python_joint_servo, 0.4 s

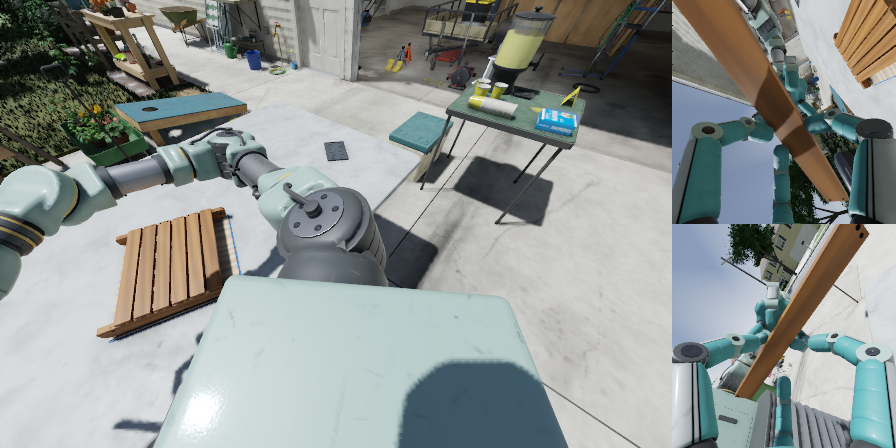R joints 70 51 -66 107 -36 45 -84, 471 -45 1114, -1 100 0, 0 0 -100, 60, tips 0 -38 140, 33 19 140, -33 19 139. L joints 81 46 -78 110 -33 33 104, 471 -5 1129, 1 -100 -5, -1 5 -100, 31, tips 0 32 133, 15 -12 131, -15 -12 131. Torso joints 320. Base. Head -85 50. Camera 30 -74 1350, 5 -64 -77, -100 -9 0
right.servo_j([1.218, 0.888, -1.157, 1.872, -0.624, 0.788, -1.468])
right.gripper.move(0.060)
right.move_thumb(0.000, -0.038, 0.140)
right.move_index(0.033, 0.019, 0.140)
right.move_middle(-0.033, 0.019, 0.139)
left.servo_j([1.413, 0.805, -1.355, 1.919, -0.579, 0.573, 1.809])
left.gripper.move(0.031)
left.move_thumb(0.000, 0.032, 0.133)
left.move_index(0.015, -0.012, 0.131)
left.move_middle(-0.015, -0.012, 0.131)
torso.move(0.320)
base.move(0.000, 0.000, 0.000)
head.move(-1.485, 0.881)

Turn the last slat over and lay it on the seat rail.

right.servo_j([1.219, 0.889, -1.157, 1.873, -0.624, 0.787, -1.467])
right.move_middle(-0.033, 0.019, 0.140)
left.servo_j([1.414, 0.805, -1.355, 1.919, -0.579, 0.574, 1.809])
left.gripper.move(0.017)
left.move_thumb(0.000, 0.026, 0.131)
left.move_index(0.013, -0.008, 0.129)
left.move_middle(-0.013, -0.007, 0.129)
base.move(0.023, -0.010, -0.177)
